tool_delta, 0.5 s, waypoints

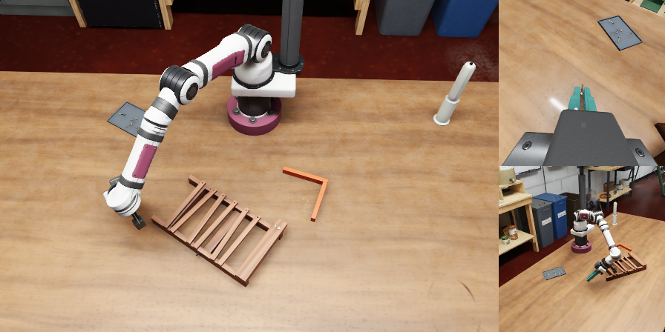R -377 1030 611, -32 75 58, 88 0 48, 6. Camera 1084, -2 84 55, 100 3 0

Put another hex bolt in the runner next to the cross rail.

R491551445494469487498
